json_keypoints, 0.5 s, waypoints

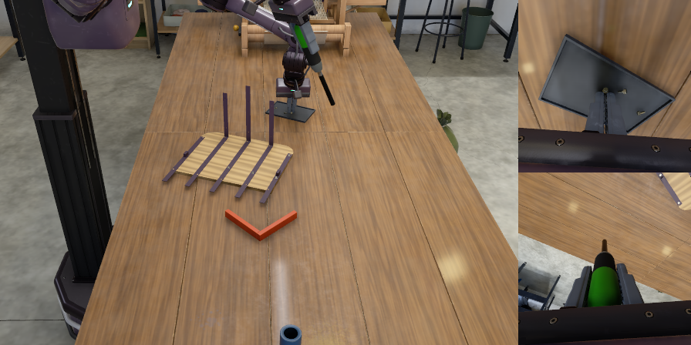R 582 -270 1198, 42 0 -91, -46 87 -21, 30. L 583 230 777, -1 29 -96, -100 -1 1, 2. Base. Camera 471 -1428 1655, 0 82 -57, 100 0 0
{"right": {"points": [532.3, -270.1, 1307.5, 593.9, -291.4, 1203.7, 571.1, -248.1, 1193.3]}, "left": {"points": [584.4, 195.5, 892.3, 572.4, 229.8, 777.5, 594.3, 230.0, 777.3]}, "base": [0.0, 0.0, 0.000]}

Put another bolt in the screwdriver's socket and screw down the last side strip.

{"right": {"points": [532.4, -270.3, 1308.1, 587.0, -278.9, 1201.1, 577.9, -261.6, 1196.9]}, "left": {"points": [584.8, 196.0, 892.0, 570.9, 230.2, 777.1, 595.6, 230.4, 776.9]}}
